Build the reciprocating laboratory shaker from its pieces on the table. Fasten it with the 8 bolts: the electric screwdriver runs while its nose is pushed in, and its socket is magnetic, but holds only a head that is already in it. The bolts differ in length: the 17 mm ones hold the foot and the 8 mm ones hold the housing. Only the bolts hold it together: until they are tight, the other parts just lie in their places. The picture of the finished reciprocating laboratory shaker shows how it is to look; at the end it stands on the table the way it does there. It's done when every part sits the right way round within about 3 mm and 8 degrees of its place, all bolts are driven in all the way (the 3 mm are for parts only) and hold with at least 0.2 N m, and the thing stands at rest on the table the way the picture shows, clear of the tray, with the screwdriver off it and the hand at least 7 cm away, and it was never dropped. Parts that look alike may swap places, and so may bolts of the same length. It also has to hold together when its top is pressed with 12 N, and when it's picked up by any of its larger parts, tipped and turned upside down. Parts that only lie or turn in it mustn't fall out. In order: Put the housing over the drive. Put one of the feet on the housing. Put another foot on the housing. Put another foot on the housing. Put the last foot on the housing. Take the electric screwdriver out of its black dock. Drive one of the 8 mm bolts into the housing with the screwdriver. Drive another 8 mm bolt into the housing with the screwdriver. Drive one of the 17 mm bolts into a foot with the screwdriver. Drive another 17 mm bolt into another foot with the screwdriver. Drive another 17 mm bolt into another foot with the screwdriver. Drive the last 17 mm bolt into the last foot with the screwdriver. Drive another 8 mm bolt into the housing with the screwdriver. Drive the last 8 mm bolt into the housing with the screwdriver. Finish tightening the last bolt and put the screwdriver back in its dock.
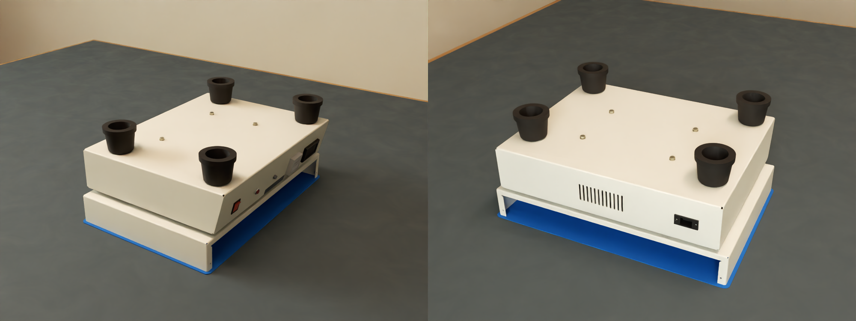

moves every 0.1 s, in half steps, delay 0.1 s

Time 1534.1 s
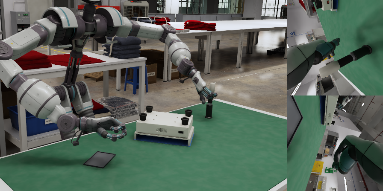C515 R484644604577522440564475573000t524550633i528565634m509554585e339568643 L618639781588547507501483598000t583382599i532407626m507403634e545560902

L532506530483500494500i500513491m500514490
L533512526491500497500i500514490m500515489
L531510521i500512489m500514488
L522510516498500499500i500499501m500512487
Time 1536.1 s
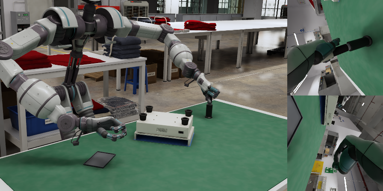C515 R484644604577522440564475573000t524550633i528565634m509554585e339568643 L627642787589545503500492600000t583382599i533429609m507438596e543560905

Li500502497
Li500502497
Li500502497m500501496
Li499502497
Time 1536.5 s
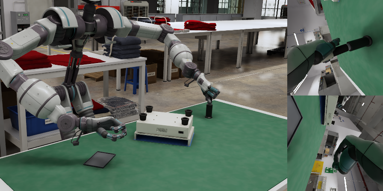C515 R484644603577522440564475573000t524550633i528565634m509554585e339568643 L627642787589545504500492600000t583382599i533430607m507438595e543560905

Li499502497
hold
Li501502497m500501496
hold
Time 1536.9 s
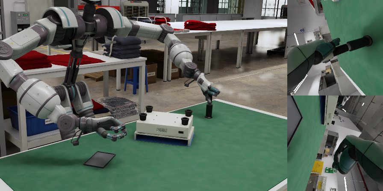C515 R484644603577522440564475573000t524550633i528565634m509554585e339568643 L627642787589545504500492600000t584382598i532431606m507439595e543560905

hold
hold
Lm500501496
hold
hold
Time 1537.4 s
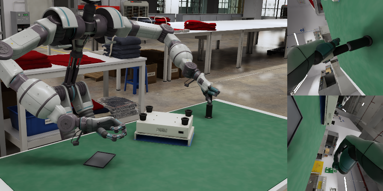C515 R484644603577522440564475573000t524550633i528565634m509554585e339568643 L627642787589545504500492600000t584382598i532431606m507440594e543560905

Li500502497
hold
L499500502499502502500
L499498502
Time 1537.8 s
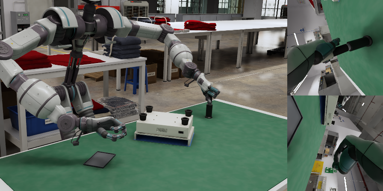C515 R484644603577522440564475573000t524550633i528565634m509554585e339568643 L627642787589545503500492600000t584382598i533432606m507440594e543560905

hold
hold
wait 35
L499494502
L499486502
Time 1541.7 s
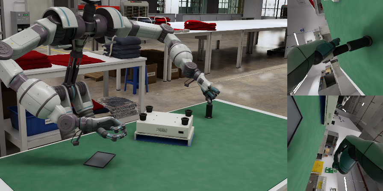C515 R484644603577522440564475573000t524550633i528565634m509554585e339568643 L627641787589545503500492600000t584382598i533432606m507440594e543560905

L502470501
L504452499
L507432498
L507416498
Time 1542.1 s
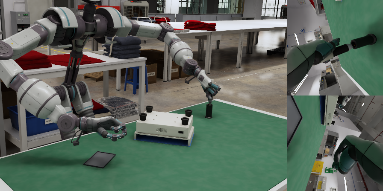C515 R484644604577522440564475573000t524550633i528565634m509554585e339568643 L628633787589545503501492600000t584382598i533432606m507440594e542557907

L506404494
L502400488499498502500
L489404475i500502497
L477412463502496501500e510484489
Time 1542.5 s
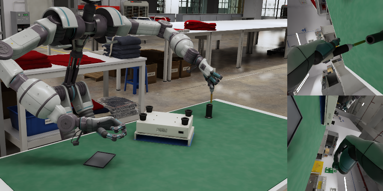C515 R484644604577522440564475573000t524550633i528565634m509554585e339568643 L627611784589545503500492600000t584383598i532433605m507440594e540552910

L461424447502494501500
L450432435502492501500i500502496
L440452427503492503500
L436466421504492501500
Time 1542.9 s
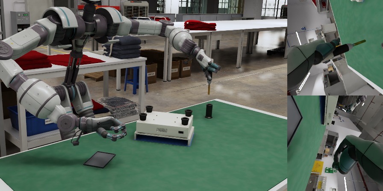C515 R484644604577522440564475573000t524550633i528565634m509554585e339568643 L619600773589545508496490599000t584383598i532433605m507440594e545552903

L433482416502492501500
L432494414502492501500e548526415
L431500411504492501500m500500496
L429500410504492501500
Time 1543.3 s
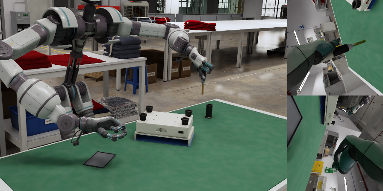C515 R484644604577522440564475573000t524550633i528565634m509554585e339568643 L605598756588545513491488599000t584383598i532433605m507440594e555557887

L427498410502492501500e541528391
L426500412502492501500
L428496412502492501500
L431502411504492501500e528526374
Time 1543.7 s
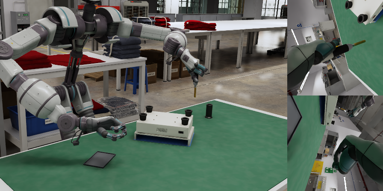C515 R484645604577522440564475573000t524550633i528565634m509554585e339568643 L589598736587545519485486598000t584383598i532433605m507440594e562563864

L433504410504492501500
L435510412504492501500
L436526419502492501500e502530380
L438538426502494501500
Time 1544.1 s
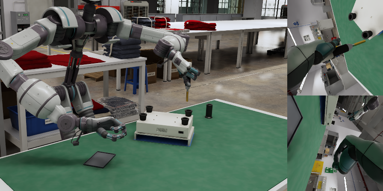C515 R484644603577522440564475572000t524550633i528565634m509554585e339568643 L578601721586544525480484597000t584383598i532433605m507440594e565569839

L443546436502494501500
L451548445501496503500e488532418
L465536459501496503500
L479524474
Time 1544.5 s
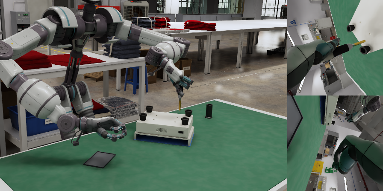C515 R484645603577522440564475572000t524550633i528565634m509554585e339568643 L568611708585544529476482596000t584383598i532433605m507440594e563575821

L489510488
L494504498
hold
hold
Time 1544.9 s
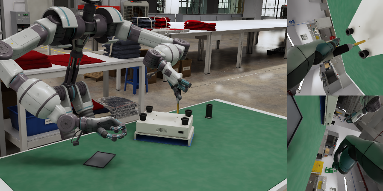C515 R484644604577522440564475573000t524550633i528565634m509554585e339568643 L567612708585544529477482596000t584383598i532433605m507440594e563577819

hold
L500498500
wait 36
L500502500
L502506501499500504500
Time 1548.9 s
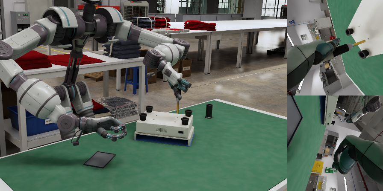C515 R484644604577522440564475573000t524550633i528565634m509554585e339568643 L567612708585544529477483596000t584383598i532433605m507440594e563577819

L502512501497500503500
L502518501496500505500
L502520501
L502514501
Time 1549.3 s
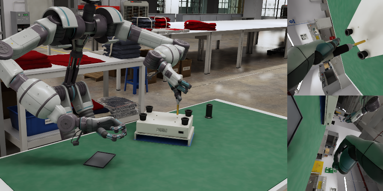C515 R484644604577522440564475573000t524550633i528565634m509554585e339568643 L567615708584546528477483596000t584383598i532433605m507440594e562579821

L500508500
L497506501
L497504501
L498504499
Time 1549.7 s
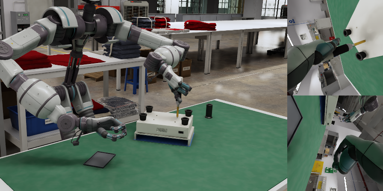C515 R484644603577522440564475573000t524550633i528565634m509554585e339568643 L568617708584546528477484596000t584383598i532433605m507440594e562579821

hold
L500502500
hold
hold
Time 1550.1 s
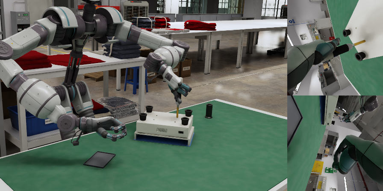C515 R484644603577522440564475573000t524550633i528565634m509554585e339568643 L568618708584546528477484596000t584383598i532433605m507440594e562580821

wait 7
L498500499
L500502500500500500500
L500504500
L502508501501500498500m500500496
L502512501
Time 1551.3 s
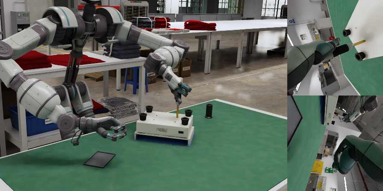C515 R484644604577522440564475573000t524550633i528565634m509554585e339568643 L568618708584547528477484596000t584383598i532433605m507441594e562580821

hold
L502508501i500502497
Lm500500496
L502506501501500496500
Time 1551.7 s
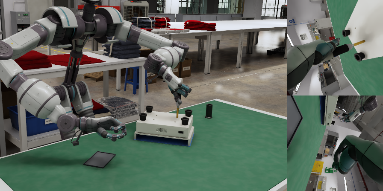C515 R484644604577522440564475573000t524550633i528565634m509554585e339568643 L568619708584547528477484596000t584382598i532435605m507441593e562581821

Li500502496m500500496
Lm500500496
L502504501m500500496
L501506503i500502496
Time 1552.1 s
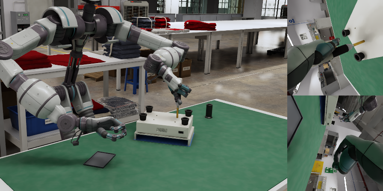C515 R484644604577522440564475573000t524550633i528565634m509554585e339568643 L567619708584546528476484596000t583382598i532436603m507442592e562581821

hold
hold
Li500502496m500500496
hold
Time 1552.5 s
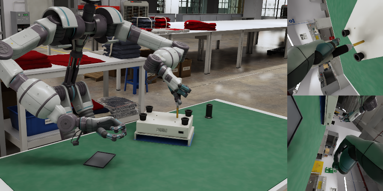C515 R484644604577522440564475573000t524550633i528565634m509554585e339568643 L567620708584546528477484596000t584382598i532437603m507442592e562581821

hold
hold
hold
L504500501
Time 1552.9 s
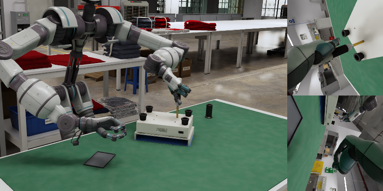C515 R484644604577522440564475573000t524550633i528565634m509554585e339568643 L567620708584546528477484596000t584382598i532438603m507443592e562581821

L502496501501500498500
L503494499e503490499
L503494499
L503494499500500500500
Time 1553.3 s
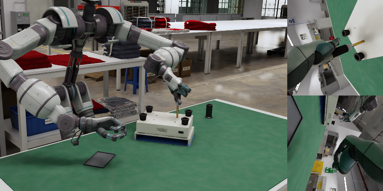C515 R484644603577522440564475573000t524550633i528565634m509554585e339568643 L568619708584546528477484596000t585383598i532438603m507443592e562580821

Li500502496
L500494500
hold
hold
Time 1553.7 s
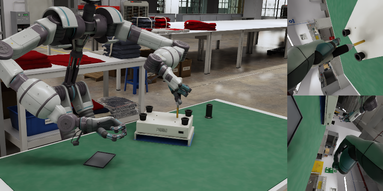C515 R484644603577522440564475573000t524550633i528565634m509554585e339568643 L568618708584546528477484596000t585383598i532438603m507443592e562579821

Lm500500496
L500500500
hold
hold
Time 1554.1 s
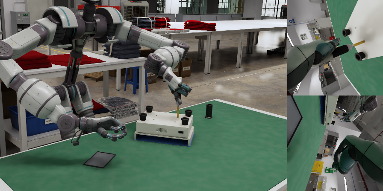C515 R484644604577522440564475573000t524550633i528565634m509554585e339568643 L568618708584546528477484596000t585383598i532438603m507443592e562579821

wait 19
L501498498501500503500
L503498497503500505500
L504498495503500505500
L504500495503500505500
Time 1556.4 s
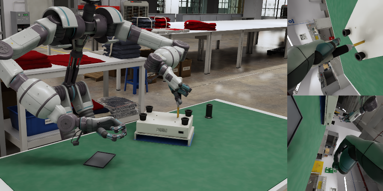C515 R484644604577522440564475573000t524550633i528565634m509554585e339568643 L568618707583547529477482596000t585383598i532438603m507443592e562579820

L503502497
L503504499502500501500
L501508503
L501510503
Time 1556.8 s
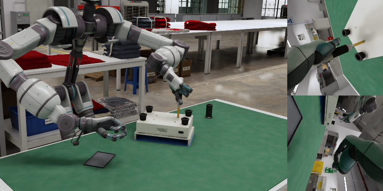C515 R484644604577522440564475573000t524550633i528565634m509554585e340568643 L569619707583547530477481595000t585383598i532438603m507443592e562579820

L501510504
Lm501500496
hold
L501506503
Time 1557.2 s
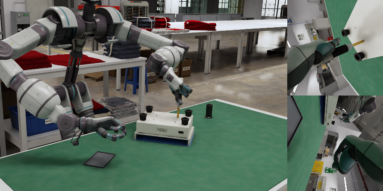C515 R484644604577522440564475573000t524550633i528565634m509554585e340568643 L569620707583548529477481595000t584382598i532438603m507443592e562580820

L499506502501500496500
L501504498i500501496m500500495
hold
L503504497
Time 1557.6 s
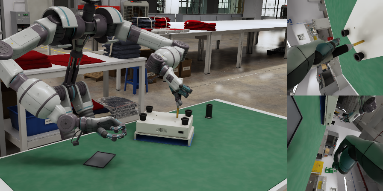C515 R484644604577522440564475573000t524550633i528565634m509554585e340568643 L569620707583548529477481595000t585383598i532439602m507444591e562580820

Li500501496
L506504502
hold
L504504506
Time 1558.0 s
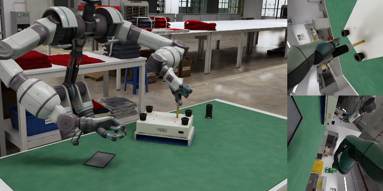C515 R484644604577522440564475573000t524550633i528565634m509554585e340568643 L569620707583548529477481595000t585383598i531439602m507444591e562580820

L503504505
L499504504
L497504501
L498504499
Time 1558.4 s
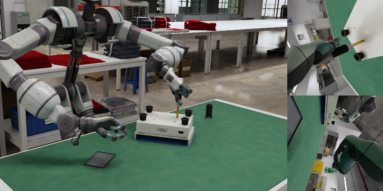C515 R484644604577522440564475573000t524550633i528565634m509554585e340568643 L569620707583548529477481595000t584382598i531439602m507444591e562580821

L499504497
L503506497
L506506496
L507504498
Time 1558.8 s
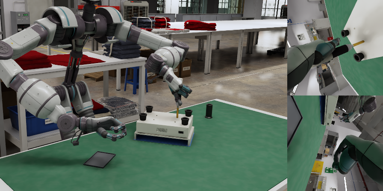C515 R484644604577522440564475573000t524550633i528565634m509554585e340568643 L569620707583548529477481595000t584382598i531440602m507444591e561580820

L508504503i500501495
Li500501495m500500495
L503506505
hold
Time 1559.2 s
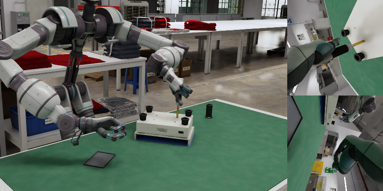C515 R484644604577522440564475573000t524550633i528565634m509554585e339568643 L569620707582548529477481595000t584382598i531440602m507445591e562580820

L501506503
hold
Li500501495m501499494
L501504503
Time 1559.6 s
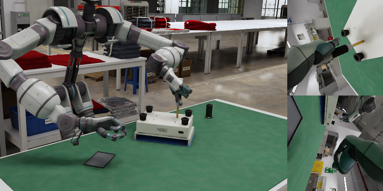C515 R484644604577522440564475573000t524550633i528565634m509554585e339568643 L569621707582548530476481595000t583381598i531441601m507447590e561580820

hold
Li500501496
hold
hold
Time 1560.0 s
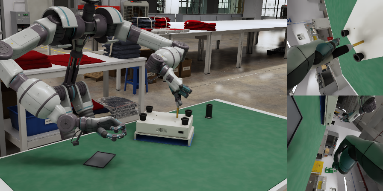C515 R484644604577522440564475573000t524550633i528565634m509554585e340568643 L569620707582548530477481595000t584382598i531441600m507446590e561580820

hold
hold
hold
L504506501
